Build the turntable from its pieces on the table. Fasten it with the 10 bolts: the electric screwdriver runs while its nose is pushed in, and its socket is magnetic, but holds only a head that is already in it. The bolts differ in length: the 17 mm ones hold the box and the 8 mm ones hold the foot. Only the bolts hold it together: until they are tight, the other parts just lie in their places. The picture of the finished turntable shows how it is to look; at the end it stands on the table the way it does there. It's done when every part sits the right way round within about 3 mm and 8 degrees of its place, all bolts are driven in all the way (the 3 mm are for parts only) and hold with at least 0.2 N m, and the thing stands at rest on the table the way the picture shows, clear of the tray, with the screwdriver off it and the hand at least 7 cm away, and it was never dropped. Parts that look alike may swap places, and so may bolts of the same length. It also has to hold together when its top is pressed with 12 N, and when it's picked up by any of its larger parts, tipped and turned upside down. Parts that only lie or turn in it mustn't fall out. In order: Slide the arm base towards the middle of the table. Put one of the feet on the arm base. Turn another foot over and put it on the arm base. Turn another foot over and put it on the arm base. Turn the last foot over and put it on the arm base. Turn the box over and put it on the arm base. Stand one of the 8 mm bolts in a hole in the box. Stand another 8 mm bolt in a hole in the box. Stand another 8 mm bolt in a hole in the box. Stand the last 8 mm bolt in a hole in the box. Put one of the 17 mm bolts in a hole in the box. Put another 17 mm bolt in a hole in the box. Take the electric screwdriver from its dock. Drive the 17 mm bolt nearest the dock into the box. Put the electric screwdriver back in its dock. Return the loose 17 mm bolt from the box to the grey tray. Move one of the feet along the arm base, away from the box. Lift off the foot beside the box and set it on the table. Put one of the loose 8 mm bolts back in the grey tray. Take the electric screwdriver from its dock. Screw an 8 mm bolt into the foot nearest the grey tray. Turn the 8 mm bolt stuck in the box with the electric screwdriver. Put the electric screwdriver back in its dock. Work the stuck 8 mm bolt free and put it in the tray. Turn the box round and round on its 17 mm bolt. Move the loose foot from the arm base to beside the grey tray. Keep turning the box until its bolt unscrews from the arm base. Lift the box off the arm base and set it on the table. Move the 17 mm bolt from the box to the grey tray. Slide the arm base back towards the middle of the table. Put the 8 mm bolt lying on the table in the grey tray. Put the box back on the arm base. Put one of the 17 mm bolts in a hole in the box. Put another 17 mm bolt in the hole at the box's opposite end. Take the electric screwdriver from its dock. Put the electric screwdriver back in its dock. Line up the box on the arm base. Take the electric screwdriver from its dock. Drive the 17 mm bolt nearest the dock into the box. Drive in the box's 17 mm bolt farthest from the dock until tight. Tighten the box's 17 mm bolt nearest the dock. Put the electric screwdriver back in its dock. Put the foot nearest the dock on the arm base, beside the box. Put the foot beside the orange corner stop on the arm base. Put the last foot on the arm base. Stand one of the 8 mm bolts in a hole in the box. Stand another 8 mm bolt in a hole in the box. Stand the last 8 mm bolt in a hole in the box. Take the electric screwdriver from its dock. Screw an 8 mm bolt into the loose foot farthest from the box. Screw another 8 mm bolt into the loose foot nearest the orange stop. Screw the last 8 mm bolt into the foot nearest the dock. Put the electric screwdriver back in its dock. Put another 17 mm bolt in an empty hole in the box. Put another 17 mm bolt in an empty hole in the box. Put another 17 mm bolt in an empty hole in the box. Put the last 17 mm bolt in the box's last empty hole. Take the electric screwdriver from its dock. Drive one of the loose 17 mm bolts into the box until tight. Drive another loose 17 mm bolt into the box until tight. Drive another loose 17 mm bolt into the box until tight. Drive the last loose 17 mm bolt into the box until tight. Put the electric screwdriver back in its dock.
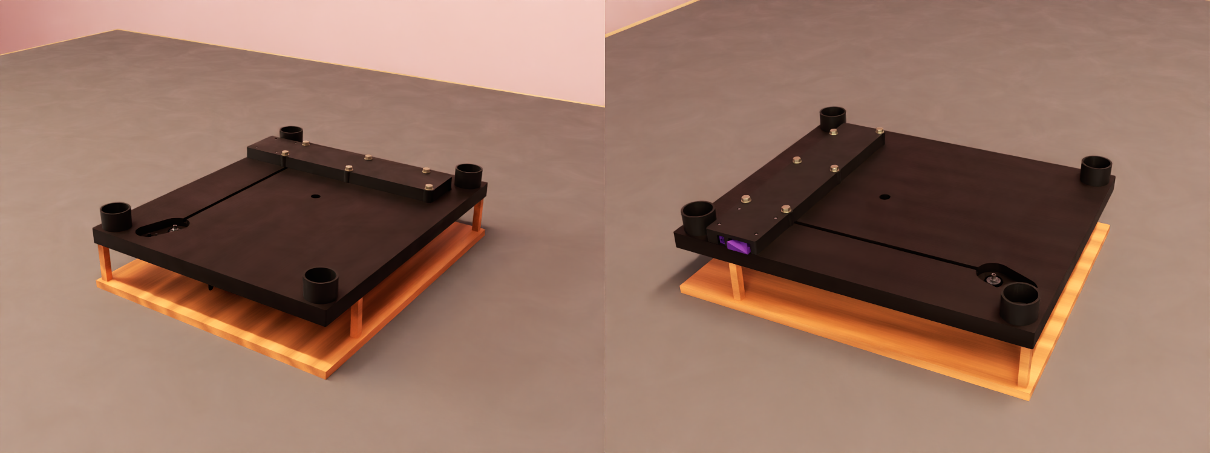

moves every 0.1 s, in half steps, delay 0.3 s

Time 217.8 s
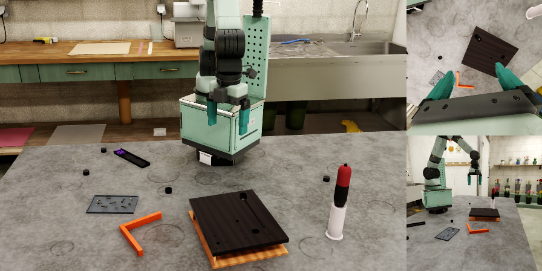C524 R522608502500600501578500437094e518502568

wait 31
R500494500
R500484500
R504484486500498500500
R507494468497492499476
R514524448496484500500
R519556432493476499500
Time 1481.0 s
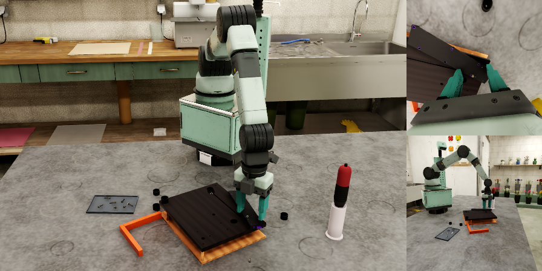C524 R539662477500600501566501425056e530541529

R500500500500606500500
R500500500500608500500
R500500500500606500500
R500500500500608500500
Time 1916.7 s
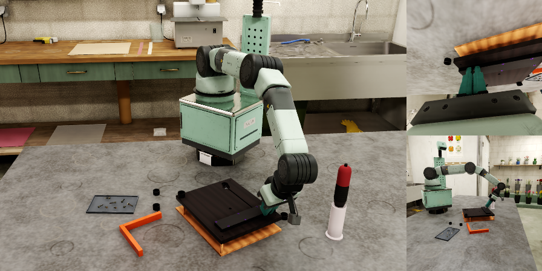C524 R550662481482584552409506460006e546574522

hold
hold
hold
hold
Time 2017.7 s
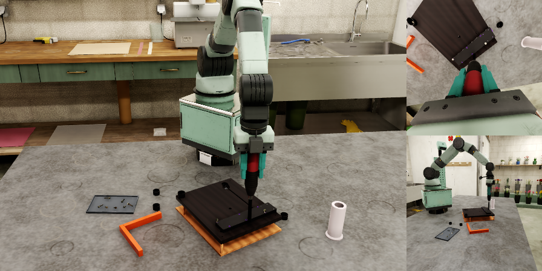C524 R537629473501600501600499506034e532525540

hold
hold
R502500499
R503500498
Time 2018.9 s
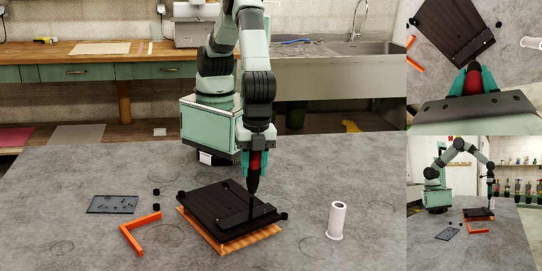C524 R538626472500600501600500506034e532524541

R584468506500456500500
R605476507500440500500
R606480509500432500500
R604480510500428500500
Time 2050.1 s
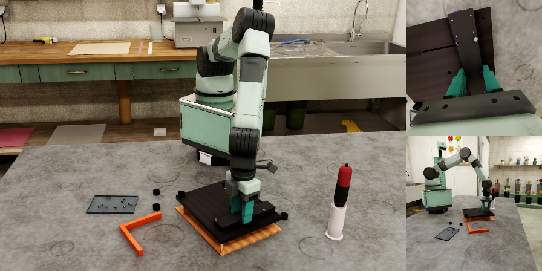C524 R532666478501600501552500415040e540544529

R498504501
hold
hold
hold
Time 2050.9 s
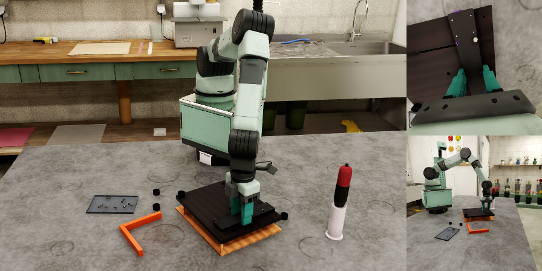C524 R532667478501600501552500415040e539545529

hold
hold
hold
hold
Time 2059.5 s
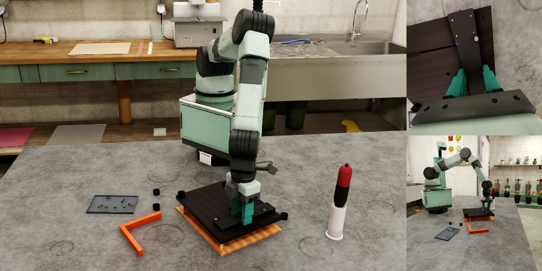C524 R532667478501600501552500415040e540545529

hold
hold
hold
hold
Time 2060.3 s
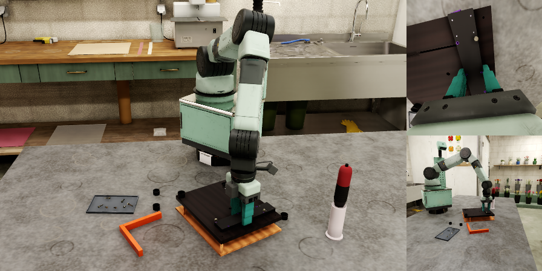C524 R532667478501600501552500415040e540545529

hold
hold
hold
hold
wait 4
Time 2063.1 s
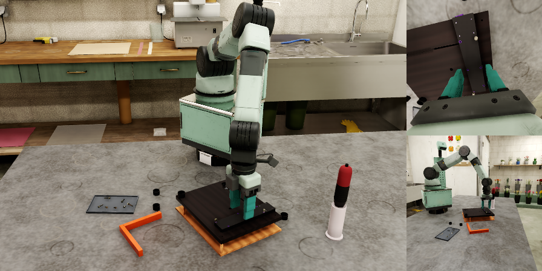C524 R532660478501600501552500415052e540541531

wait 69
R500494500
R500484500
R502468499500498500500
R502454499500494500500
R506432499500484500508
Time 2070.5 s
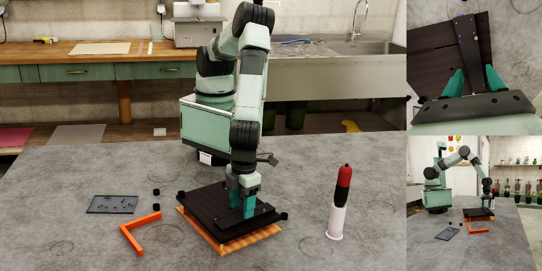C524 R532660478501600501552500415052e540540532

R513412502500474500500
R519398501500466500500
R519396501500460500500
R521398500500454500500
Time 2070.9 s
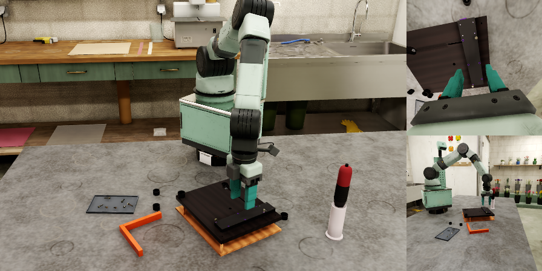C524 R533648478501600501558500419060e539531537

R527396499500450500500
R540404498501448502500
R556416498501444502500
R575430499500442500500
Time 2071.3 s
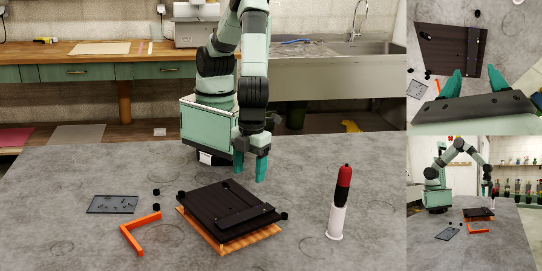C524 R537627478501600500580500440060e537520546

R586448498502444499500
R598466498502444499500
R602482498500444500500
R605494498500444500500e542524493
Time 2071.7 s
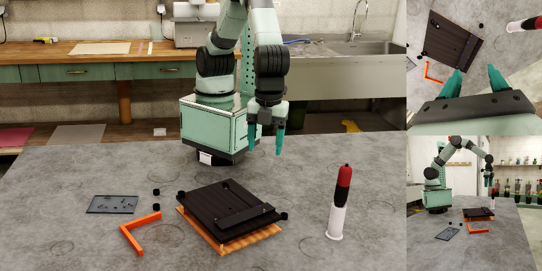C524 R552609477500600501598500480060e538517550

R604498497500448500500
R606506497500452500500
R605512498500456500500
R598522500500460500500
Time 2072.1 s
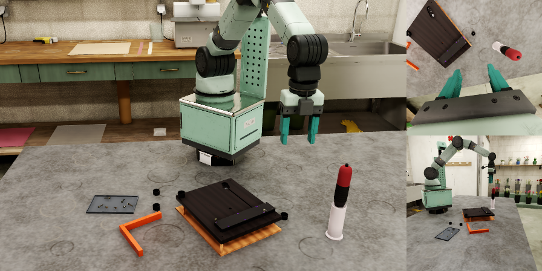C524 R574607477500600501598500520060e546522549

R587534499499466498500
R564542499499476498500
R538544499500484500500
R518534499500492500500
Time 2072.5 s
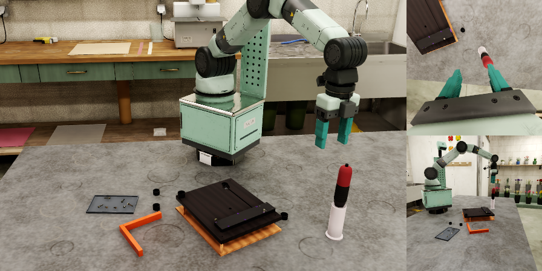C524 R592610477499600501589500545060e555531545

R506516499
hold
hold
R500500500
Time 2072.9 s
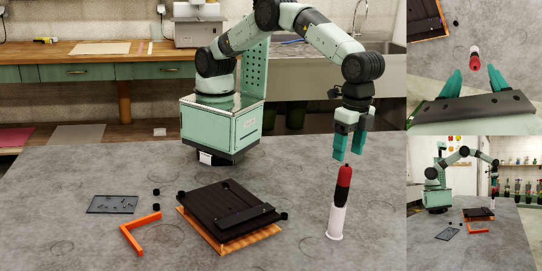C524 R599618477499600501584500554060e558536543

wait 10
R500512500500500500494
R500540500
R500564500
R501570502
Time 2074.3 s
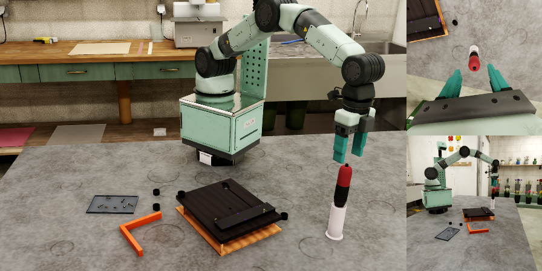C524 R599618476500600501584500554060e558536543

R501566502
R500562500
R500554500
R500546500
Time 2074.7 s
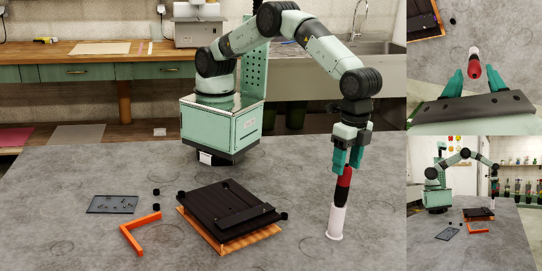C524 R599630477500600501585500553054e560541540

R502532499
R502518499
R502508499
R500502500
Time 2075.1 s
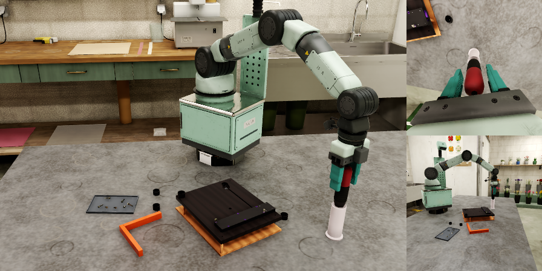C524 R599641477500600501584500553054e561546538

hold
hold
R500500500500500500460
R500500500500500500460
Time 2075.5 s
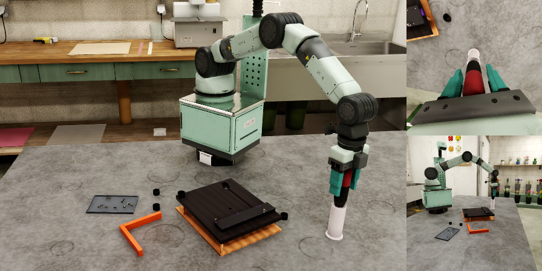C524 R599642477500600501584500553054e561547538

R500500500500500500460
R500500500500500500460
R503500501500500500490
R503500501500500500490
R503498501500500500490
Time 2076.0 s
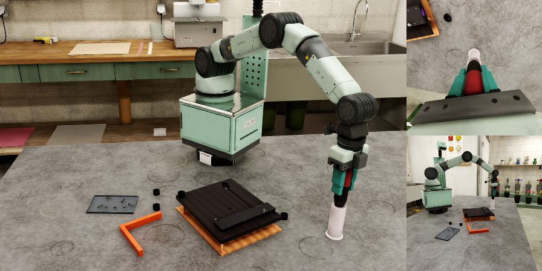C524 R599642476500600501585500553034e561547538

R503494501
R503486501
R501468502
R500450500
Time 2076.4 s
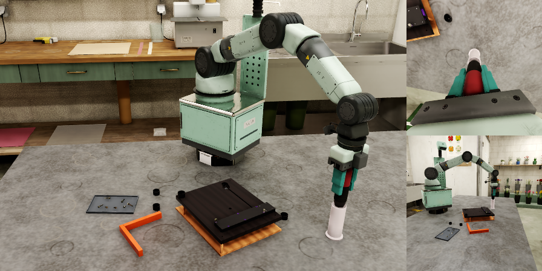C524 R599642476499600501585501553034e561547538

R499434498
R500422500
R500414500
R499412498
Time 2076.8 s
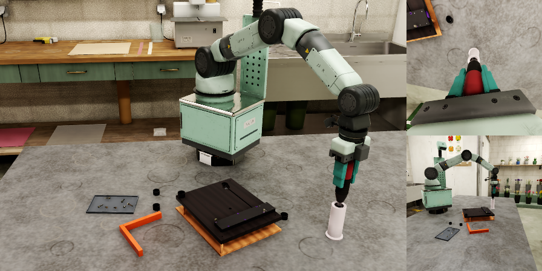C524 R599632477499600501585500553034e560542540

R499426498
R500438500
R500458500
R500474500
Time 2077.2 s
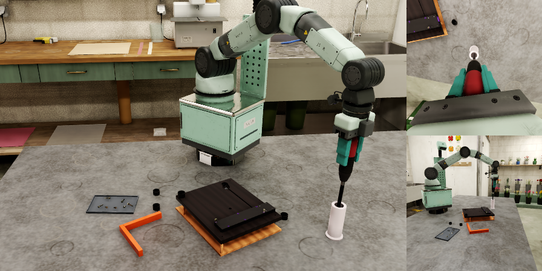C524 R599617476499600501585500553034e558536543

hold
hold
hold
hold
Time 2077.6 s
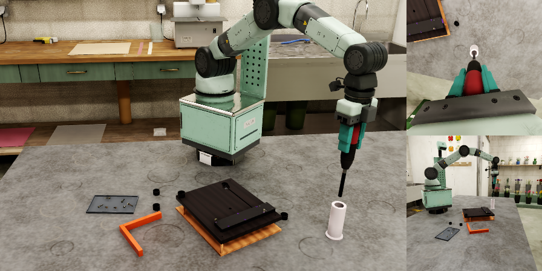C524 R599611477499600501585500553034e557534544

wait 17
R500496500
R500490500
R494484501
R472482504499504498500
R445488508499512498500
R416502510500522500500
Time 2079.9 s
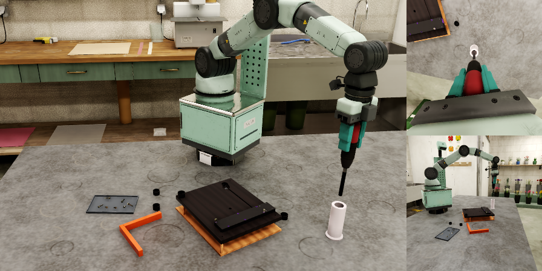C524 R598609477499600501585500553034e557534544

R398512514500528500500e461452524
R390516516500534500500
R391516518500536500500
R388516517498536501500
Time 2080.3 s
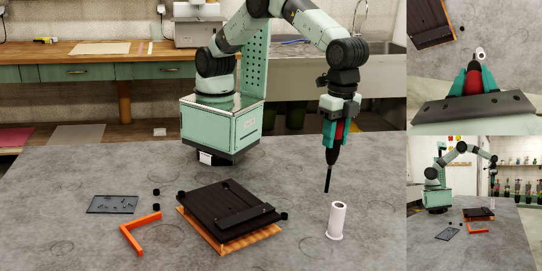C524 R583610479500600500591500542034e549524548

R394516516498534501500
R405516515500528500500
R418520509501522502500
R446524505501512502500
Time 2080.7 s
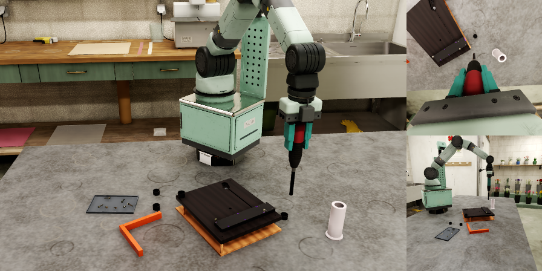C524 R561614482500600499598500518034e541516552

R471524502500506500500
R489514501500502500500
hold
hold
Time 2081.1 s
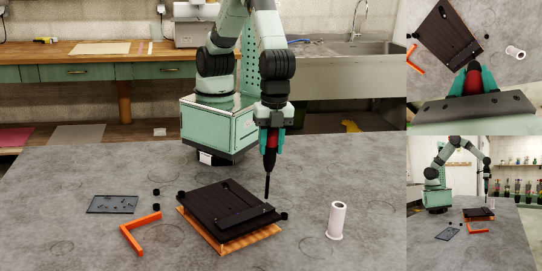C524 R549619484500600499600500507034e536515552

hold
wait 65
R499506498
R501520497501500497500
R501526497
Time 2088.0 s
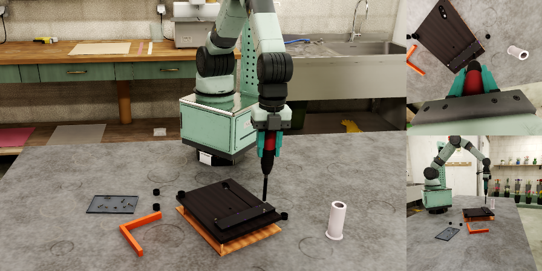C524 R548619484500600499600500507034e537516551

R499522498
R499516498
R500510500
hold
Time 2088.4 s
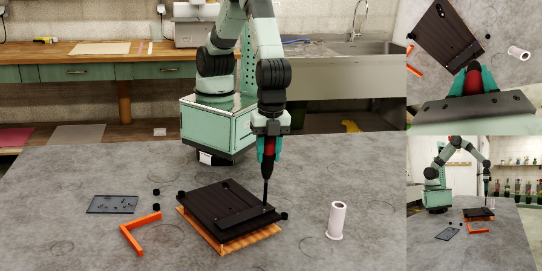C524 R548624483501600500600499506034e536518549

hold
R500498500
hold
hold
hold
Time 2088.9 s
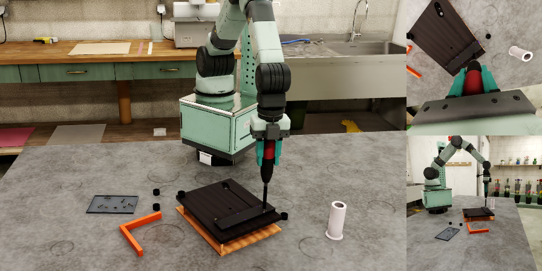C524 R548626483501600500600499506034e537518548

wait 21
R502498499
R501500497503500501500
R501502497
R499504498
R500504500
R500504500
hold
hold
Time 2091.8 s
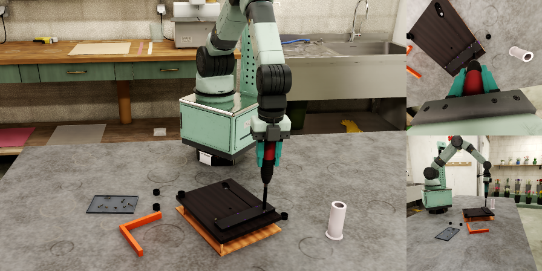C524 R548626483500600501600499506034e537519547

hold
hold
hold
hold
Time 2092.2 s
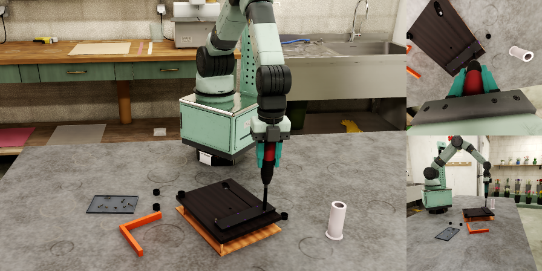C524 R549627482501600500600499506034e537519547

hold
hold
hold
hold
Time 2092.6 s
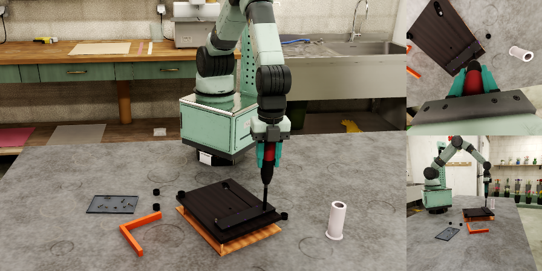C524 R549627482501600500600499506034e537519547

hold
hold
hold
hold
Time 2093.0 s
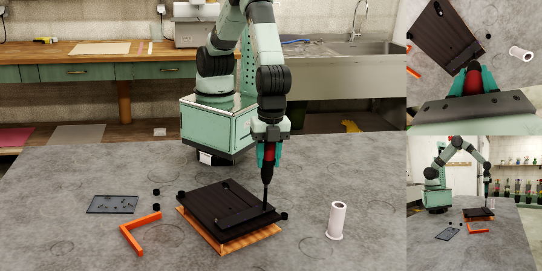C524 R549627483501600500600499506034e537519547

hold
hold
hold
hold
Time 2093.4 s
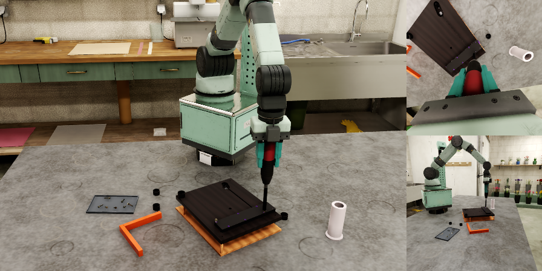C524 R549627483501600500600499506034e537519547

hold
hold
hold
hold
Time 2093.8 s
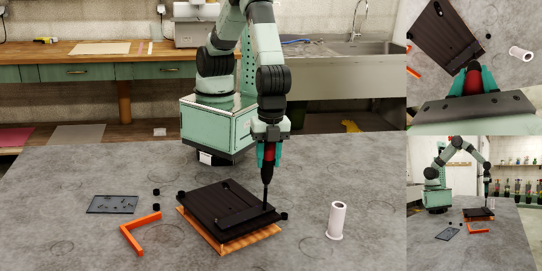C524 R549627483501600500600499506034e537519547

hold
hold
hold
hold
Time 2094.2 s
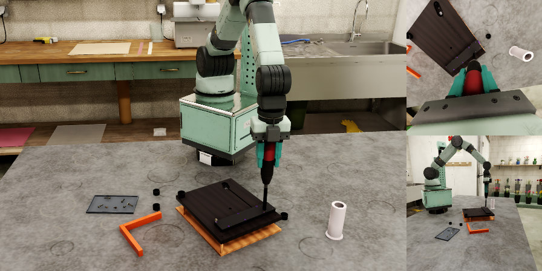C524 R549627483501600500600499506034e537519547

hold
hold
hold
hold
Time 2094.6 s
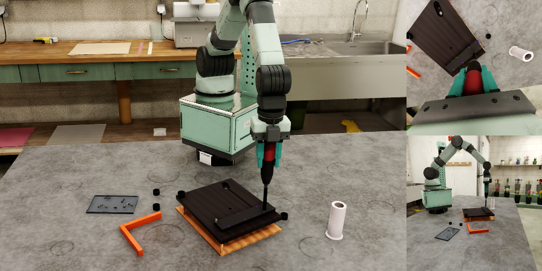C524 R549627483501600500600499506034e537519547

hold
hold
hold
hold
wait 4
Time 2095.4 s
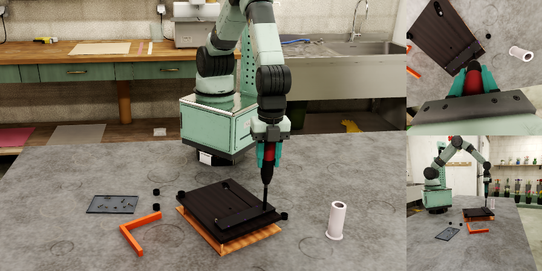C524 R549627483501600500600499506034e537519547

hold
hold
hold
hold
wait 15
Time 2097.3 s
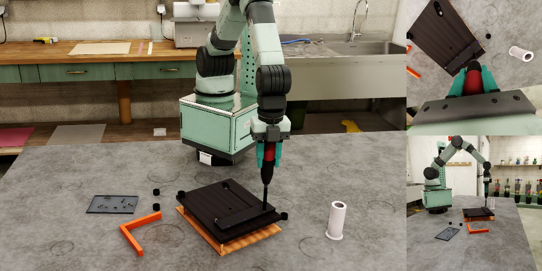C524 R549627483501600500600499506034e537519547

hold
hold
hold
hold
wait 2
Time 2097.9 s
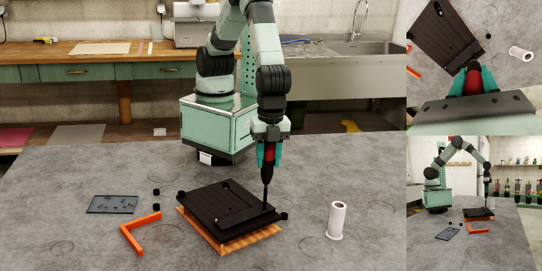C524 R549627483501600500600499506034e537519547

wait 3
R499502503
R497502504
hold
hold
R499502503
hold
hold
